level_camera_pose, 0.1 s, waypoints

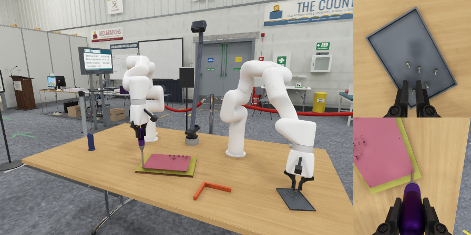R -191 324 1054, 2 100 0, -51 1 -86, 31. L 516 502 825, -15 97 -21, -83 0 56, 11. Camera 547, 0 23 97, 100 1 0
R452581513502600500449501414031 L629625456485597479417500556011

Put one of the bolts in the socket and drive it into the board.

R452581513502600500449501414000
